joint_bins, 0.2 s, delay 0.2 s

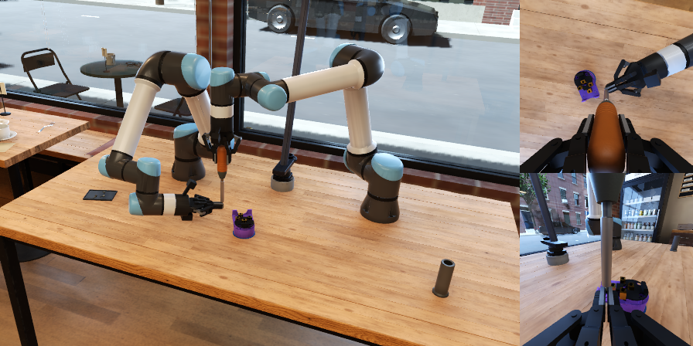R joints -3 31 109 63 41 9, 409 -121 853, -61 78 -15, 79 61 1, 2. L joints 45 16 81 98 90 55, 397 -104 1039, -1 0 -100, 17 -99 -1, 35. Camera 1699 484 1664, -85 -30 -43, -35 94 4

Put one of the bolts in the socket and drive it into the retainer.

128 128 128 128 128 128 1 128 128 128 128 128 128 74
